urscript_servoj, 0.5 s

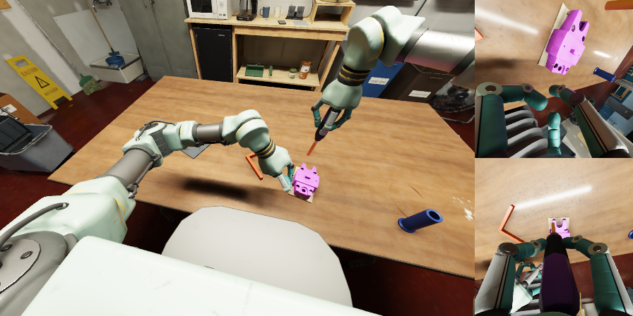R joints 109 30 -101 86 -109 109 -27, 547 -169 228, 0 0 -100, -70 -72 0, 26, tips 0 -20 144, 20 11 145, -17 10 145. L joints 68 21 -73 116 -129 82 21, 406 -90 111, 0 -60 -80, 71 -56 43, 10, tips 0 -1 147, 16 -10 108, -17 -10 108. Torso joints 293. Base. Camera 101 16 562, 61 14 -78, 22 -98 0
servoj([1.9064, 0.5304, -1.7705, 1.4998, -1.8962, 1.9013, -0.4725]) # right
rq_move(209) # right
set_thumb([0.000, -0.020, 0.144]) # right
set_index([0.020, 0.011, 0.145]) # right
set_middle([-0.017, 0.010, 0.145]) # right
servoj([1.1846, 0.3707, -1.2807, 2.0239, -2.2493, 1.4227, 0.3702]) # left
rq_move(237) # left
set_thumb([0.000, -0.001, 0.147]) # left
set_index([0.016, -0.010, 0.108]) # left
set_middle([-0.017, -0.010, 0.108]) # left
set_torso([0.293])
set_base([0.000, 0.000, 0.0000])

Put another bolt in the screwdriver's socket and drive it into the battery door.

servoj([1.9085, 0.5302, -1.7703, 1.4997, -1.8958, 1.9031, -0.4732]) # right
rq_move(235) # right
set_thumb([0.001, 0.003, 0.132]) # right
set_index([-0.014, -0.008, 0.120]) # right
set_middle([0.014, -0.004, 0.124]) # right
set_thumb([0.000, 0.000, 0.147]) # left
